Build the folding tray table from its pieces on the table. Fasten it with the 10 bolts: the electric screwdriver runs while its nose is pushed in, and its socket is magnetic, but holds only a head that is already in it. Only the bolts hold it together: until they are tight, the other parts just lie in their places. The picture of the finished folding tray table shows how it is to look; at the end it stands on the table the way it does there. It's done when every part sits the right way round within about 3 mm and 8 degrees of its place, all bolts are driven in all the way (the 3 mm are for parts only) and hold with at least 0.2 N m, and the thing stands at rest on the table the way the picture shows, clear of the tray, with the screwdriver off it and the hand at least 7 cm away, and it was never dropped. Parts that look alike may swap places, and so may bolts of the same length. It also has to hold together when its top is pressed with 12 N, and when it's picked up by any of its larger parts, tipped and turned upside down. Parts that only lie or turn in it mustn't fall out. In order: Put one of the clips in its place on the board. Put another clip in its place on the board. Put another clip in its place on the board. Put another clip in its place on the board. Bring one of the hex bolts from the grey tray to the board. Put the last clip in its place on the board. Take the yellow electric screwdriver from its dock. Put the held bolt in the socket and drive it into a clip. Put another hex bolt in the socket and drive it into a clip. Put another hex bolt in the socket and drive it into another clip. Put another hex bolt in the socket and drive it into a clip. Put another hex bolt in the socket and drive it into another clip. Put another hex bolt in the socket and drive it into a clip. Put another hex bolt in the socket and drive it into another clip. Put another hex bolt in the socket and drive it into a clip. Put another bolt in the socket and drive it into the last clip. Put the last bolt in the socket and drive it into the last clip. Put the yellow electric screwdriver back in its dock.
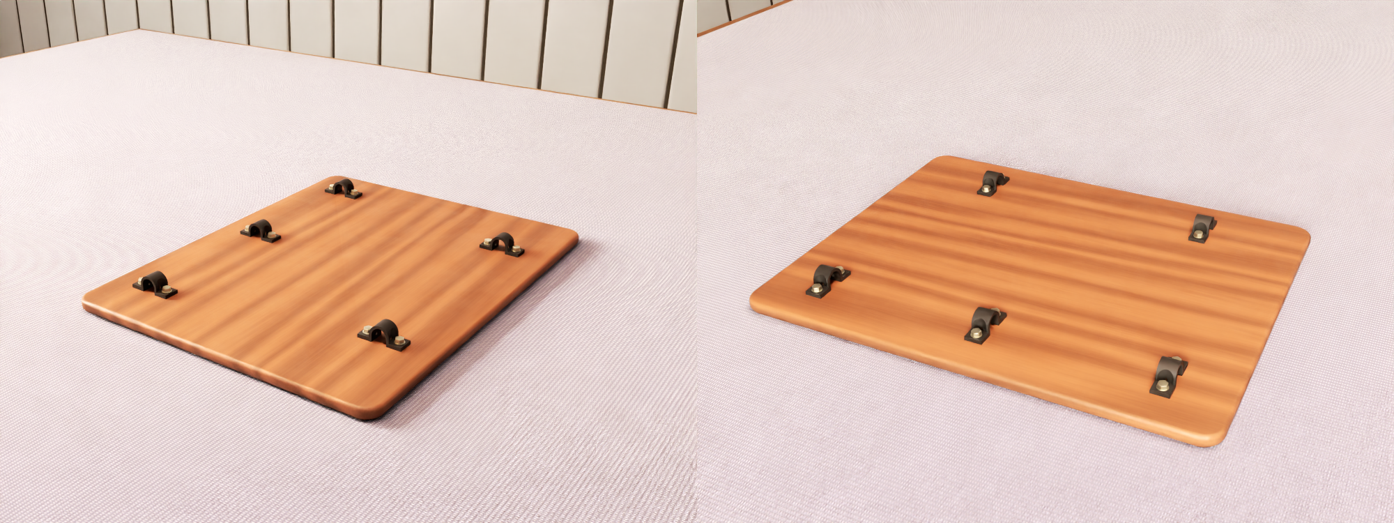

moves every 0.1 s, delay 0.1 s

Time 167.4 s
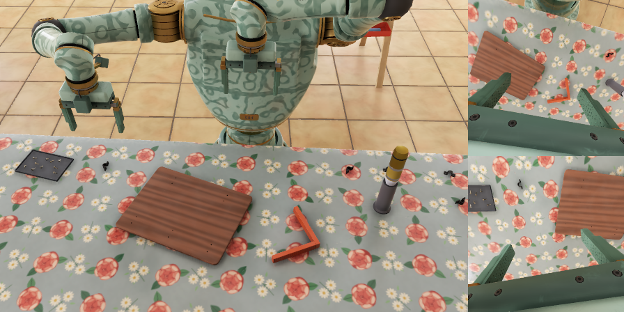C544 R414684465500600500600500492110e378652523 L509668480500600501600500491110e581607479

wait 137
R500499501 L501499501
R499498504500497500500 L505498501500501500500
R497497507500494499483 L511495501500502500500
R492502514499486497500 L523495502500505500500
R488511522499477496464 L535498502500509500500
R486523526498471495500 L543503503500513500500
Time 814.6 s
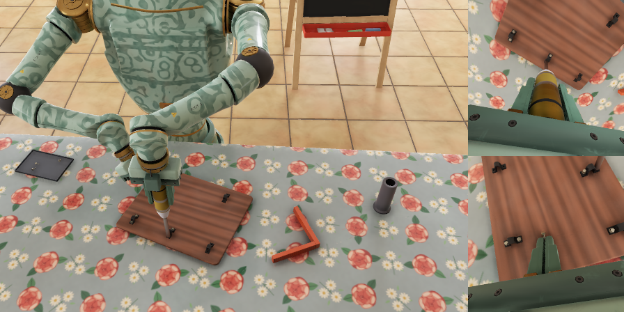C544 R444746468553579469450500413001e347689505 L455711429500600498600500491037e511646474

hold
hold
L500503501
hold
hold
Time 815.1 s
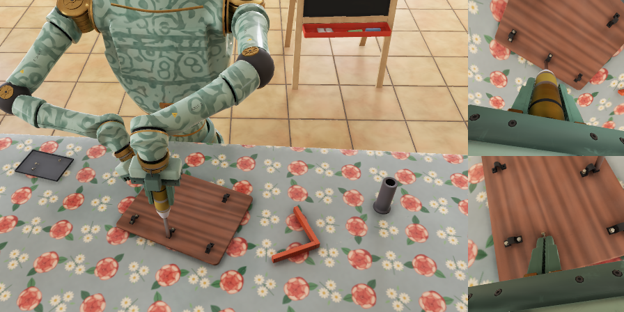C544 R444746468553579469450500413001e347689505 L455711429500600498600500491037e511647474

hold
hold
hold
hold
hold
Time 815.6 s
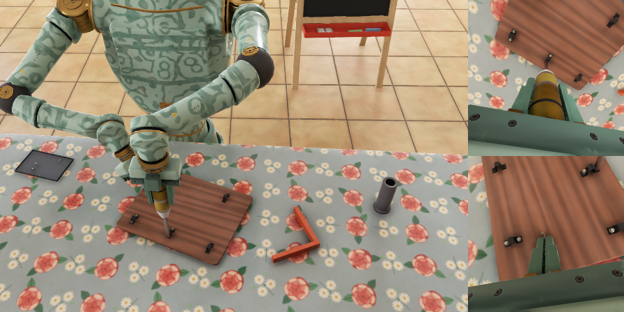C544 R444746468553579469450500413001e347689505 L455711429500600498600500491037e511647474

hold
hold
hold
hold
hold
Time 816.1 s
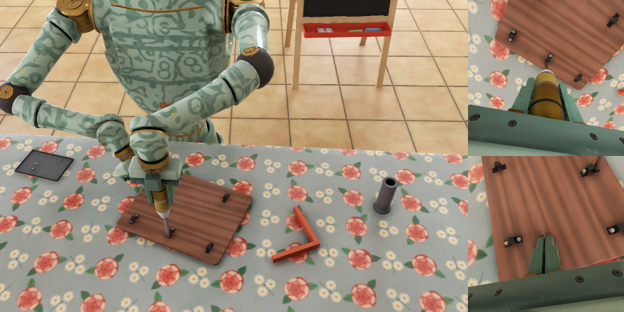C544 R444746468553579469450500413001e347689505 L455711429500600498600500491037e511647474

hold
hold
hold
hold
hold
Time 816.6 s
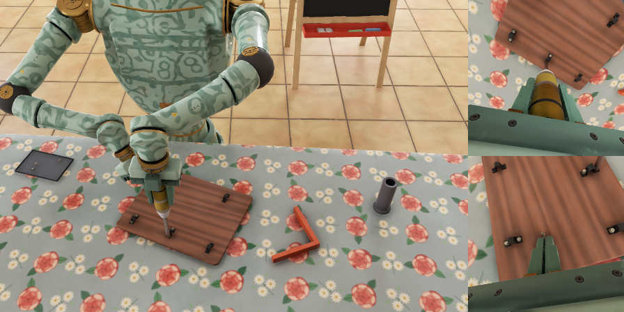C544 R444746468553579469450500413001e347689505 L455711429500600498600500491037e511647474

hold
hold
hold
hold
hold
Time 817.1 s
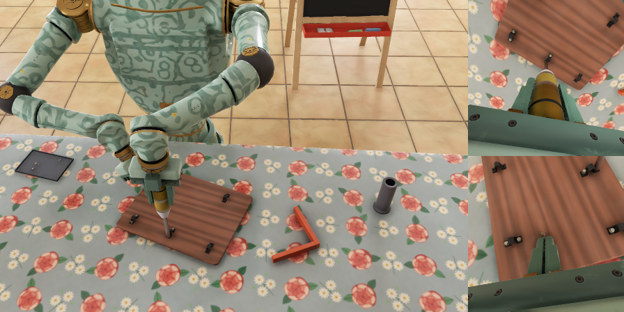C544 R444746468553579469450500413001e347689505 L455711429500600498600500491037e511647474

hold
hold
hold
hold
hold
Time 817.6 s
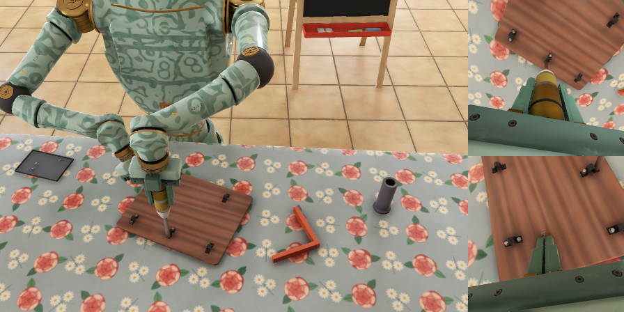C544 R444746468553579469450500413001e347689505 L455711429500600498600500491037e511647474

hold
hold
hold
hold
hold
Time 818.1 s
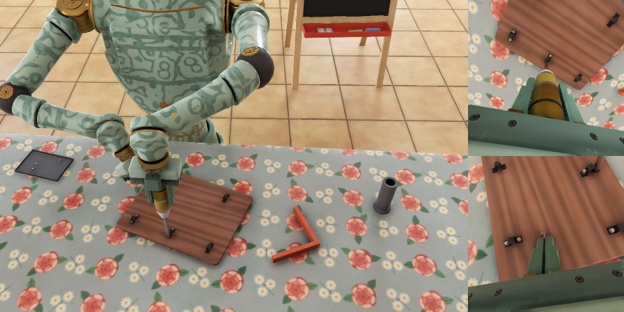C544 R444746468553579469450500413001e347689505 L455711429500600498600500491037e511647474

hold
hold
hold
hold
hold
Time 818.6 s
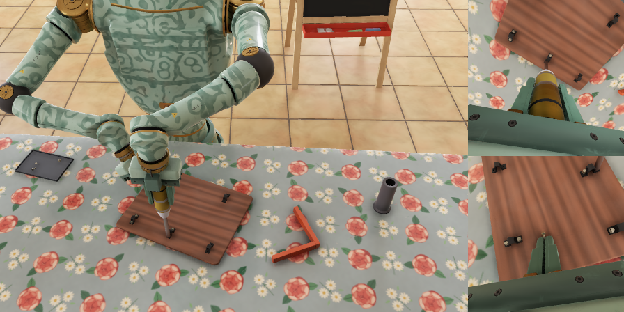C544 R444746468553579469450500413001e347689505 L455711429500600498600500491037e511647474

hold
hold
hold
hold
hold
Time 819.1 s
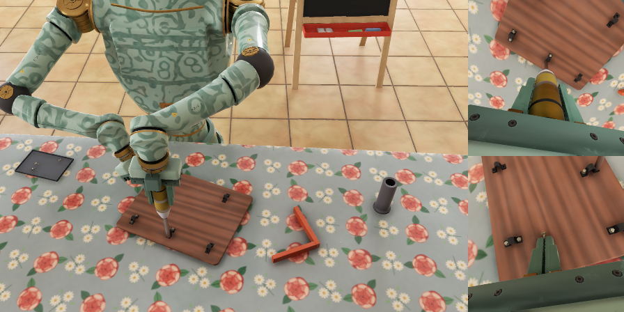C544 R444746468553579469450500413001e347689505 L455711429500600498600500491037e511647474

hold
hold
hold
hold
hold
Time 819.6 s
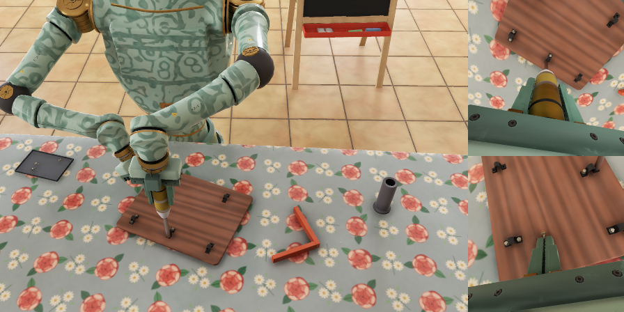C544 R444746468553579469450500413001e347689505 L455711429500600498600500491037e511647474

hold
hold
hold
hold
hold
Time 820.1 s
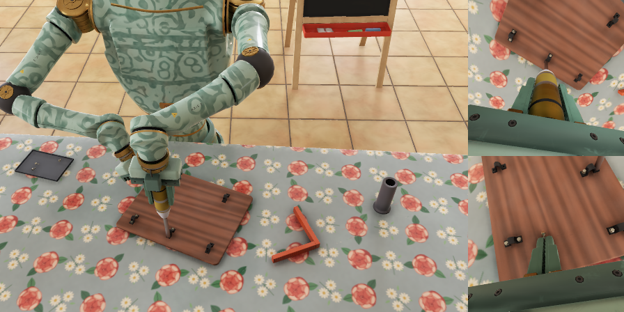C544 R444746468553579469450500413001e347689505 L455711429500600498600500491037e511647474

hold
hold
hold
hold
hold
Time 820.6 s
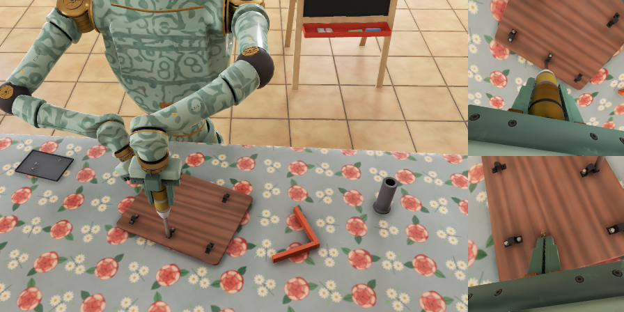C544 R444746468553579469450500413001e347689505 L455711429500600498600500491037e511647474

hold
hold
hold
hold
hold
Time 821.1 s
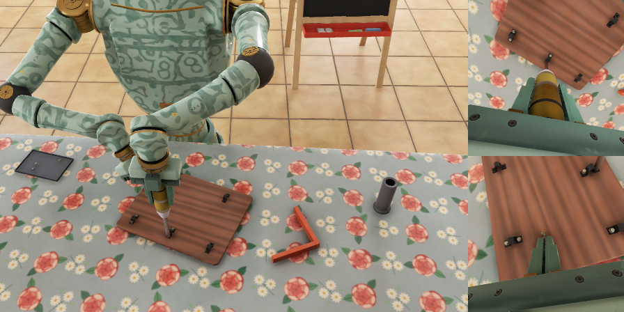C544 R444746468553579469450500413001e347689505 L455711429500600498600500491037e511647474

hold
hold
hold
hold
hold
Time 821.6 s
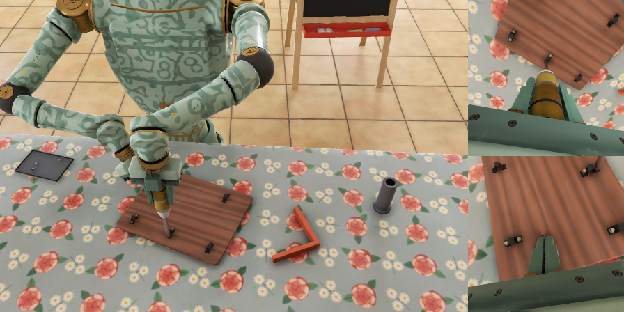C544 R444746468553579469450500413001e347689505 L455711429500600498600500491037e511647474

hold
hold
hold
hold
hold
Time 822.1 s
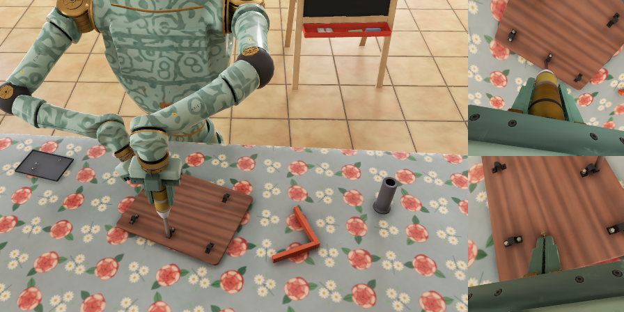C544 R444746468553579469450500413001e347689505 L455711429500600498600500491037e511647474

hold
hold
hold
hold
hold
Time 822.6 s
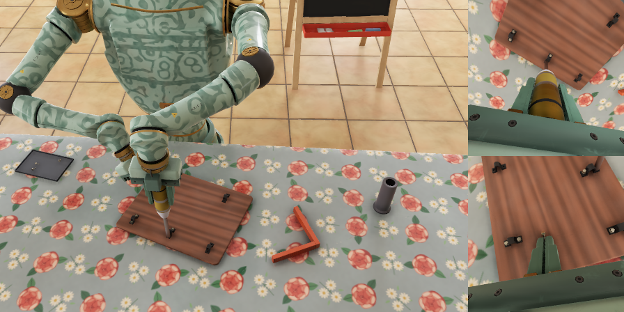C544 R444746468553579469450500413001e347689505 L455711429500600498600500491037e511647474

hold
L500501501
L500499501
L501495501
L501492501
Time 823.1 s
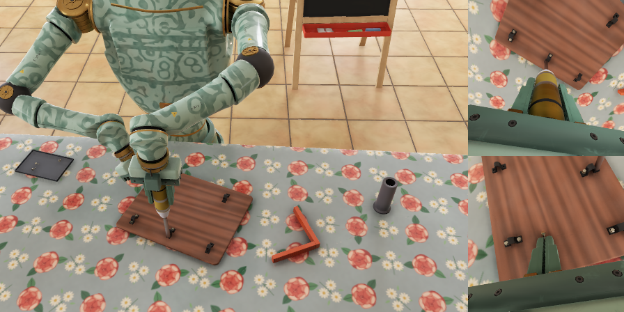C544 R444746468553579469450500413001e347689505 L455710429500600498600500491037e511646474

L501488502
L501486504
L502490507
L504495510
L505500511
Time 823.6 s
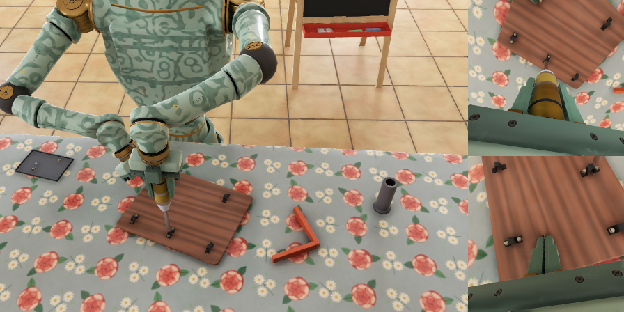C544 R444746468553579469450500413001e347689505 L456706431500600499600500491037e513643475

L505503509
L502504505
L501504502
hold
hold
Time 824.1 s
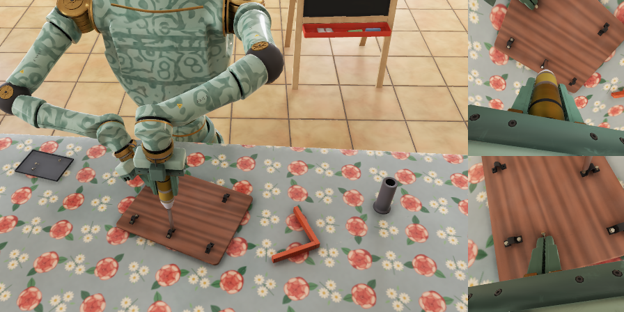C544 R444746468553579469450500413001e347689505 L457708434500600499600500491037e516644475

hold
hold
hold
hold
hold
